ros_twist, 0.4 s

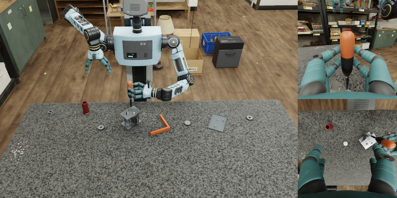R 389 -224 381, 0 0 -100, 0 100 0, 112, tips 19 -66 131, 19 66 131, -19 66 131, -19 -66 131. L 402 -41 243, -26 -97 -2, -97 26 0, 24, tips 19 20 130, 19 -20 130, -19 -20 130, -19 20 130. Base. Camera 1596 50 1146, -77 1 -63, 2 100 0

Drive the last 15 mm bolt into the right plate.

right_twist: {linear: {x: 0.000, y: 0.000, z: 0.000}, angular: {x: 0.00, y: 0.00, z: 0.00}}
right_gripper: {position: 0.112}
right_thumb: {thumb_x: 0.000, thumb_y: 0.000, thumb_z: 0.000}
right_index: {index_x: 0.000, index_y: 0.000, index_z: 0.000}
right_middle: {middle_x: 0.000, middle_y: 0.000, middle_z: 0.000}
right_ring: {ring_x: 0.000, ring_y: 0.000, ring_z: 0.000}
left_twist: {linear: {x: 0.001, y: -0.001, z: -0.014}, angular: {x: 0.00, y: 0.00, z: 0.00}}
left_gripper: {position: 0.009}
left_thumb: {thumb_x: 0.000, thumb_y: 0.000, thumb_z: 0.000}
left_index: {index_x: 0.000, index_y: 0.000, index_z: 0.000}
left_middle: {middle_x: 0.000, middle_y: 0.000, middle_z: 0.000}
left_ring: {ring_x: 0.000, ring_y: 0.000, ring_z: 0.000}
cmd_vel: {linear: {x: 0.000, y: 0.000}, angular: {z: 0.000}}
